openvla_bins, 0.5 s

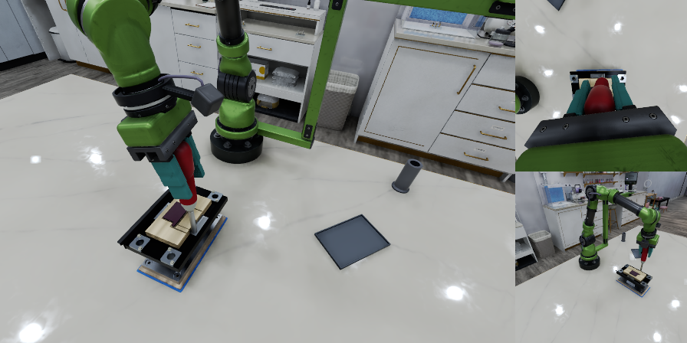R -107 14 387, 18 77 61, -22 64 -74, 38. Camera 500, 6 -74 -67

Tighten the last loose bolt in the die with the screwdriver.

128 129 128 128 128 128 1
